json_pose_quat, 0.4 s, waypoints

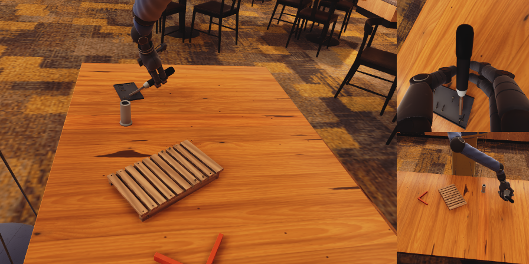R 802 186 70, 37 29 -88, 15 -96 -26, 23, tips 0 -23 176, 15 22 178, -15 22 177. Base. Camera 275 -962 708, 46 67 -58, 86 -50 10
{"arm": {"position": [0.802, 0.186, 0.070], "rotation": [0.142, -0.968, -0.048, -0.199], "gripper": 0.023, "thumb": [0.000, -0.023, 0.176], "index": [0.015, 0.022, 0.178], "middle": [-0.015, 0.022, 0.177]}, "base": [0.000, 0.000, 0.000]}

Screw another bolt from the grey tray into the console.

{"arm": {"position": [0.811, 0.186, 0.075], "rotation": [0.175, -0.963, -0.054, -0.197], "gripper": 0.008, "thumb": [0.000, -0.001, 0.167], "index": [0.015, 0.003, 0.171], "middle": [-0.015, 0.007, 0.172]}}
